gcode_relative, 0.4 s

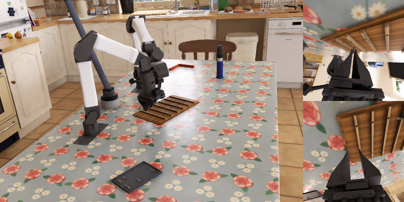R 260 -113 821, 8 14 -99, 38 91 16, 30. L 257 35 816, 27 -59 -76, 90 43 -1, 6. Camera 767 -1321 1389, -34 86 -38, 94 34 -7

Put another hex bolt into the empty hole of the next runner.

T1 G91 G1 X50.5 Y-48.8 Z3.8 A-1.9 B-0.9 C-1.5 S30.4
T2 G91 G1 X0.0 Y0.0 Z0.0 A0.0 B0.0 C0.0 S4.5
